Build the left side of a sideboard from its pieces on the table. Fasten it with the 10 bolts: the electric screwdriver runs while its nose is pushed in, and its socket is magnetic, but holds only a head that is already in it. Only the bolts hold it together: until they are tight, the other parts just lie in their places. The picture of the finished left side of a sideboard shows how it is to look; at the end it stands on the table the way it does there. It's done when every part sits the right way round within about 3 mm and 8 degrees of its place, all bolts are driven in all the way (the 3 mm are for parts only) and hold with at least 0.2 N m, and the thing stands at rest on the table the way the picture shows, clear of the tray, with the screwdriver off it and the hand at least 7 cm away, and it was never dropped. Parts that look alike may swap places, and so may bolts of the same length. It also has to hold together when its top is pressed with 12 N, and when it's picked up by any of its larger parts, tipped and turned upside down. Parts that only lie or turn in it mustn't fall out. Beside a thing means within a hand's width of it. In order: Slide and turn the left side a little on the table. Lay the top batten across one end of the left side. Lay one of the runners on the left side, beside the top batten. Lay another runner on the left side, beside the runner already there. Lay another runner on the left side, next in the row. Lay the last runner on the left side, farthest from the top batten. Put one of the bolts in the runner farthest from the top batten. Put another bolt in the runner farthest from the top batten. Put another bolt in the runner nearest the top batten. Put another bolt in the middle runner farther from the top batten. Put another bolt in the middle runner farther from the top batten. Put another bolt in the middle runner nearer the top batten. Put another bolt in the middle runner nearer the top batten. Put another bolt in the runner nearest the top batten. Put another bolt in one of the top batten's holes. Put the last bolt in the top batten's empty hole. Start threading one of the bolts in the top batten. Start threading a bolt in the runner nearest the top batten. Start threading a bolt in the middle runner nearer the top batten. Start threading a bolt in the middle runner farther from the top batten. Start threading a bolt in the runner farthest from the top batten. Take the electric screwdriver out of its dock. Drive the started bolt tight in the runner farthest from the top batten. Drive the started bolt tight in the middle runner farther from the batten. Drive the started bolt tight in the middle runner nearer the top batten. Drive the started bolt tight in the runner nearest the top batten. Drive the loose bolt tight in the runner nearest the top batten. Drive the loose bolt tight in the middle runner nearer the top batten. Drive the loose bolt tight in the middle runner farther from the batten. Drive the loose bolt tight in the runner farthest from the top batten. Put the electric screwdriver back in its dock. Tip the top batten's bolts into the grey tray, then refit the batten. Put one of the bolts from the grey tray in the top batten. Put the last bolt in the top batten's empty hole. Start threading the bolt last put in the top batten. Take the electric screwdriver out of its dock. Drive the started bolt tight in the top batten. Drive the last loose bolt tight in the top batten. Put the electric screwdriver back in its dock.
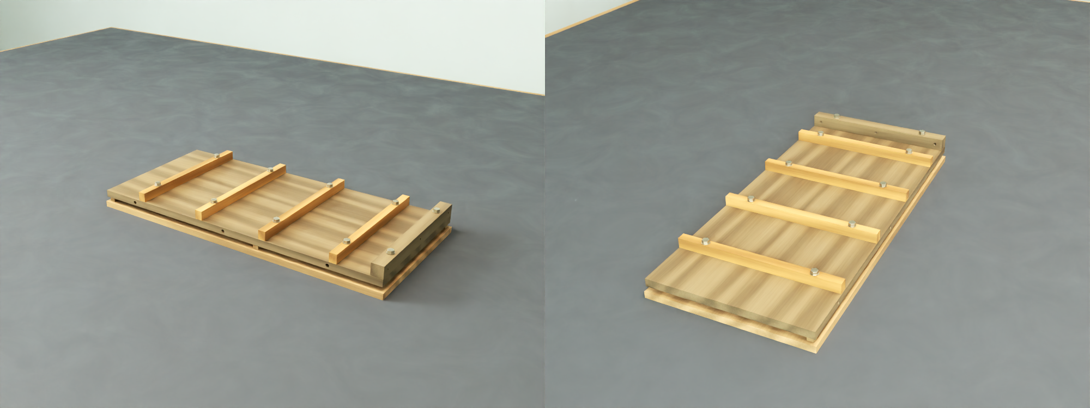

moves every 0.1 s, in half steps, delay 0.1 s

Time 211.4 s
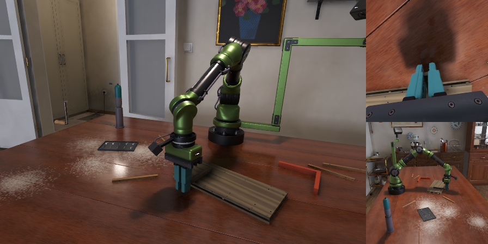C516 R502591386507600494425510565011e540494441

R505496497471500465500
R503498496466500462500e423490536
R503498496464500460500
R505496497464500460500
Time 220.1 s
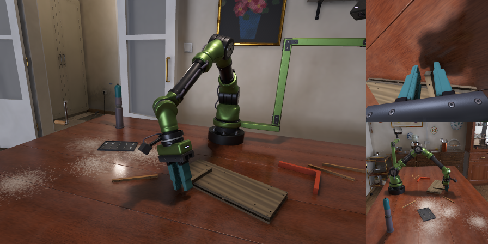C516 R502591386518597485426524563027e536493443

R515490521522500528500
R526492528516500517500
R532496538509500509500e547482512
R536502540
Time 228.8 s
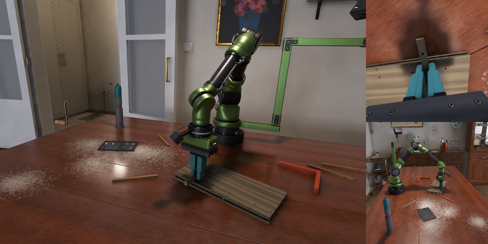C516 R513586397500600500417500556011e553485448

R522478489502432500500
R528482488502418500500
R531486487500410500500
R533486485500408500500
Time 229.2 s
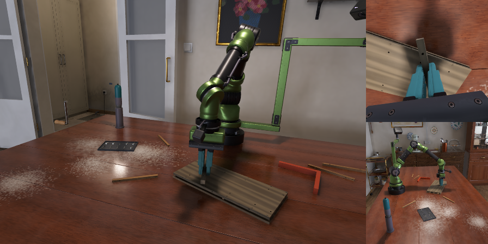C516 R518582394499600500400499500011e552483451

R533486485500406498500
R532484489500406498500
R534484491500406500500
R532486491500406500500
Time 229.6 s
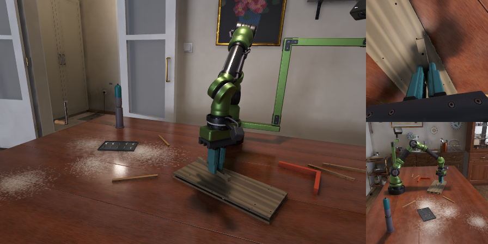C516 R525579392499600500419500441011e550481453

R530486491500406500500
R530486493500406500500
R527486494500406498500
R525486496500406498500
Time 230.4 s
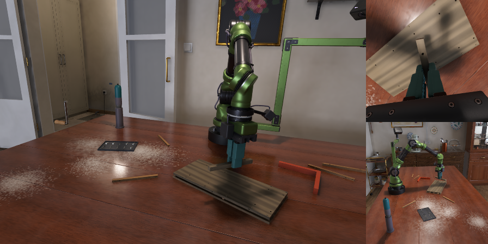C516 R537573388499600500556500417011e546478457

R520496491500406500500
R518504491500406500500
R518508489500406500500
R518512487500406500500
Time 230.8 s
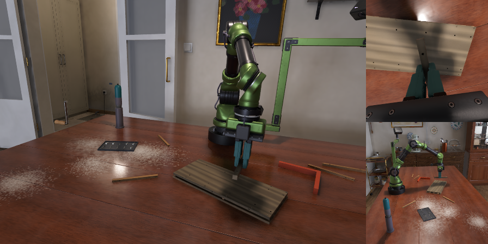C516 R542573386499600500597501475011e544480455

R519512485500406500500
R517512484500406500500
R517512482500406500500
R519514483500406500500
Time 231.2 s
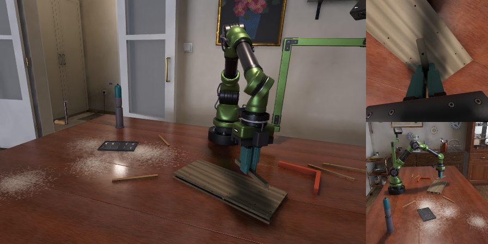C516 R546576383499600500589501545011e541483452

R519514481500406500500
R519514481500406500500
R522512479500406500500
R524512478500406500500
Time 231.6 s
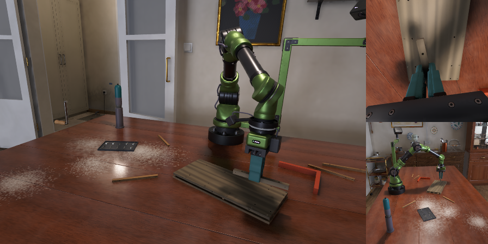C516 R550578378499600500537500593011e539488447

R524514476500406500500
R524514476498406500500
R526512478498408500500
R528512480500410500500
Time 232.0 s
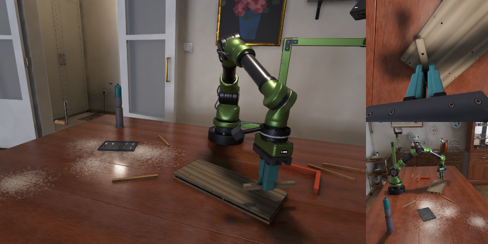C516 R556581373499600499467500594011e538493443

R527516482500420500500
R521520485500438500500
R514522490500458500500
R509522497500478500500
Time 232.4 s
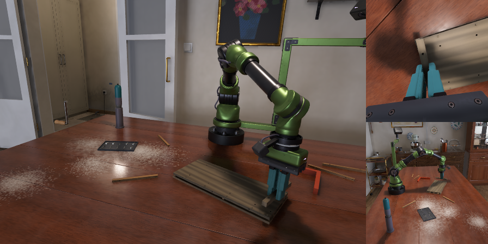C516 R560586370499600500427500568011e538499438

R502518498498492500500
R500514498
R498510500
hold
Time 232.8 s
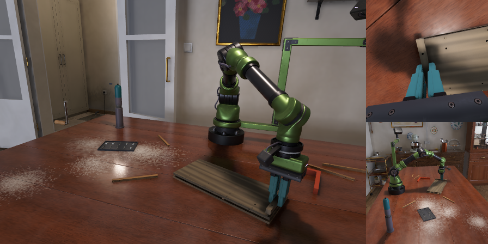C516 R561589370499600499424500565011e538500438

hold
hold
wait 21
R502502502502498500500
R503504505
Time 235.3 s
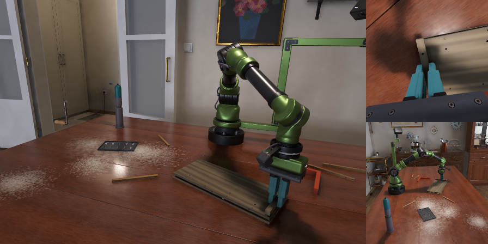C516 R561589370499600500424500565011e538500438

R503504505
R501502504
R502502502
R500502500
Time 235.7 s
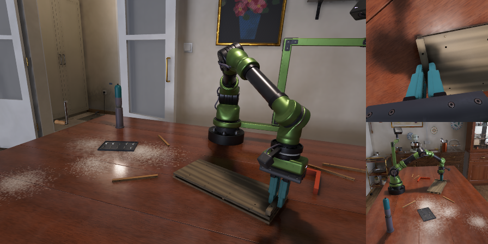C516 R561590371499600500424500565011e538500438

hold
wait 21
R500498500
R500496500
hold
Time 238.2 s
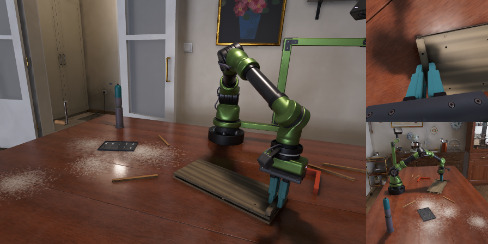C516 R561590371499600500424499565011e538500438

R500500500
hold
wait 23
R502502500500502500500
R502504500
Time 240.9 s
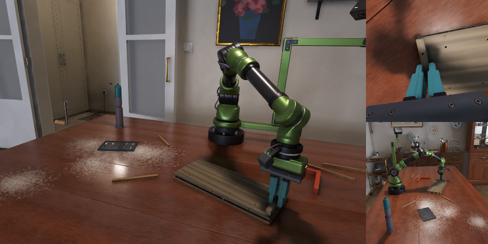C516 R561590371499600500424500565011e538500438

R500504500
R500504500
R500504500
R500504500
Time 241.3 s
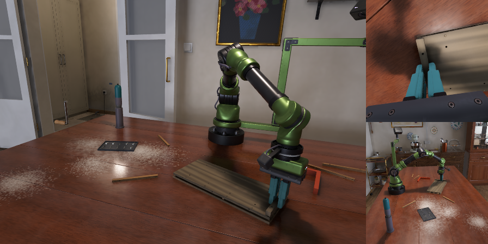C516 R561590371499600500424500566011e538500437

R500506500
R500506500
R500508500
hold
R500500500
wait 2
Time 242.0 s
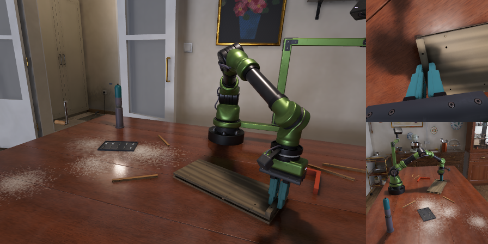C516 R561590371499600500424499565011e538500437

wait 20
R500500500500500500512
hold
hold
hold
hold
hold
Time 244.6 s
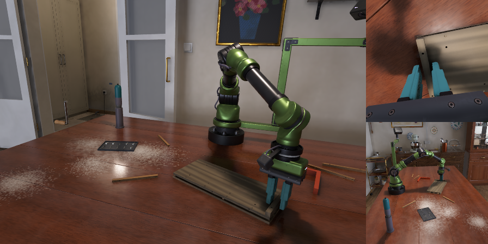C516 R561590371499600500424499565023e538500437

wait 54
R500496500
R502490500
R505482505502504498500
R511476510502508498500
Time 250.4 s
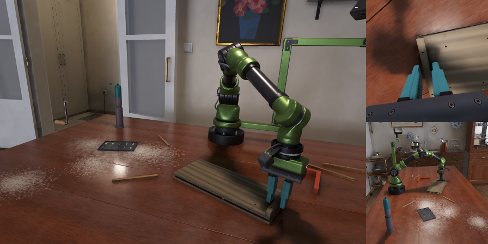C516 R562588371500600501425499566023e538499438

R523474520505518497500
R537474532511532496500
R551478545515544496500
R564482555517552497500
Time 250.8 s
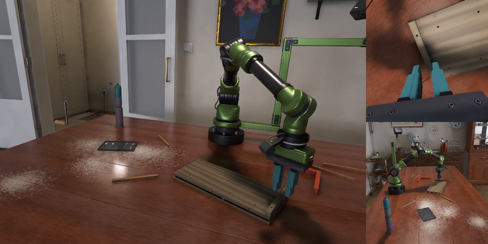C516 R569583378503600507442496581023e541495440

R569486562521556497500
R571488564523558498500
R570490566522558500500
R568494566524556502500
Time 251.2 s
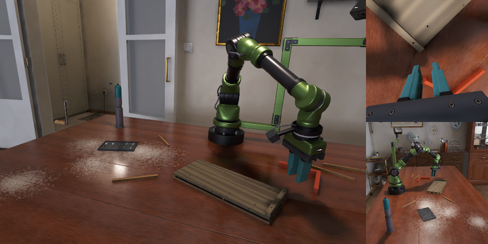C516 R583580390510598518476485596023e545492442

R571500564526556504500
R573506562526556504500
R571510560527556506500
R569512562529554509500
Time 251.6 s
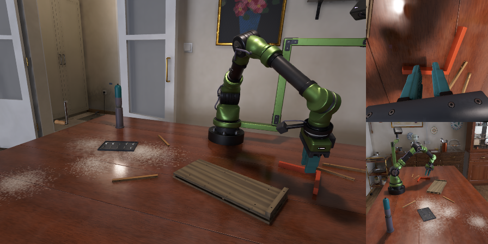C516 R601581406518593532524464590023e553489444

R565514561529552511500
R562518557526548512500
R551520547523540510500
R537518534517530507500
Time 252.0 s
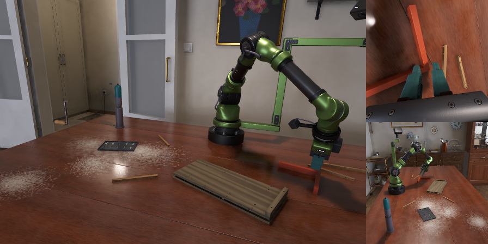C516 R614585418524587542556452567023e559491443

R521514518511518506500
R509510508
R504506503500502500500
hold
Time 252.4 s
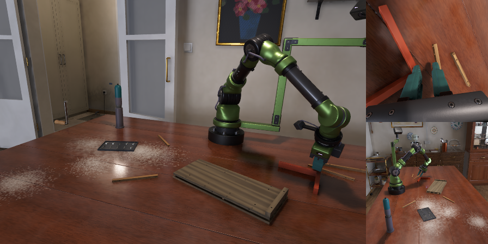C516 R617587421525586544563451560023e561492442

hold
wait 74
R500502500500500498504
R501496504498500502500
R502488511491498505500
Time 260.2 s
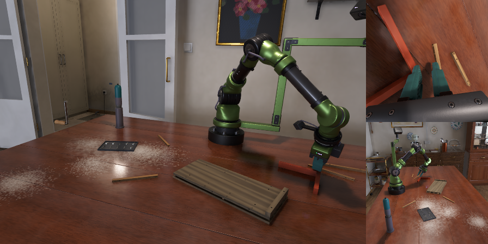C516 R617587421525586543564451560027e561491443

R503480521480498511497
R504476535469500517500
R505488545460500524500
R504508549455500527500
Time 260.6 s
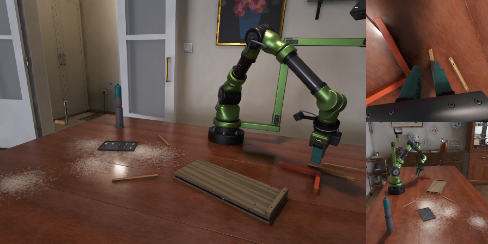C516 R618583428514596523568474569024e566479457

R503528543462500522500
R503542533471502516500
R503546521482502509500
R501538508493500505500
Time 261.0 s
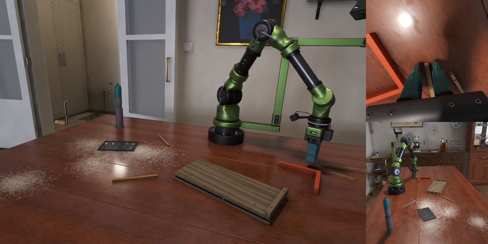C516 R619591436501600500570499571024e575476465

R498526500
R500516498
R500508500
R500502500
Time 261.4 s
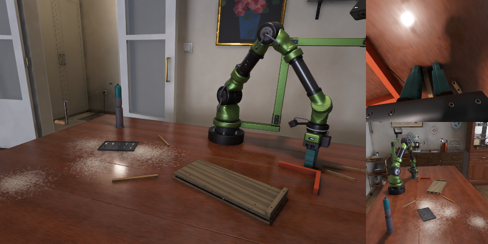C516 R619595436500600500570500571024e577478464

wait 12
R500502500
hold
hold
hold
R500502500500500500496
hold
hold
R500502500500500500496
hold
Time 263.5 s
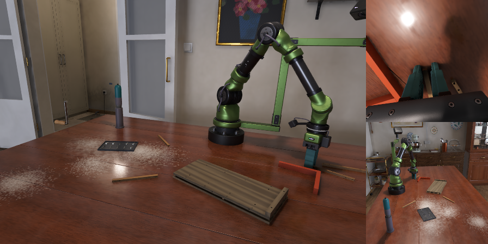C516 R619595436500600500570500571016e577478464

R500502500500500500496
hold
R500502500500500498497
hold
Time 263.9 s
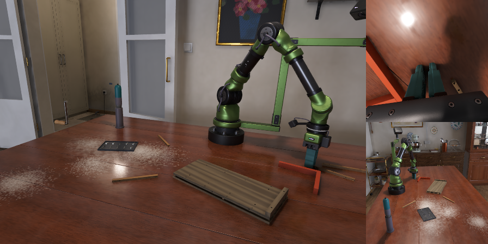C516 R619595436501600500570500571009e577478464

R500502500498500500497
hold
R500502500500500500500
hold
hold
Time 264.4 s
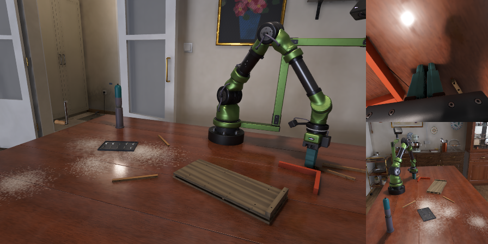C516 R619595436501600500570500571008e577478464

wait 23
R500500500
R500494500
R498486500
R498476498500502500500
R495466495500506498500
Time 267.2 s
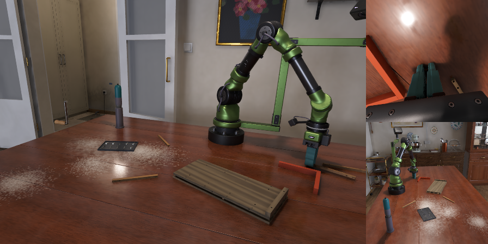C516 R619592436501600500570500571008e576477465

R484460489499516494500
R468458483500528490500
R453458476500540486500
R442458470501548482500
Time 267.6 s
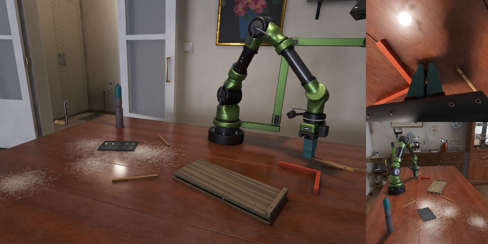C516 R612583432508600498583494555008e567471471

R439458466503554480500
R439460462505556479500
R441468464504554476500
R443476464500550474500
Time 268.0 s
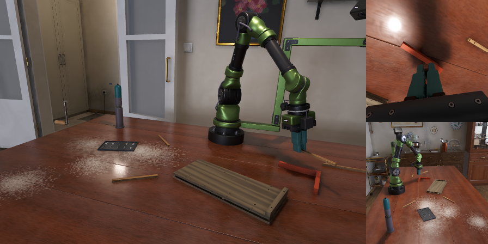C516 R599575424524597494596478517008e557467479

R445488467495546471500
R448500469489542468500
R456508473487536468500
R461512476485532467500
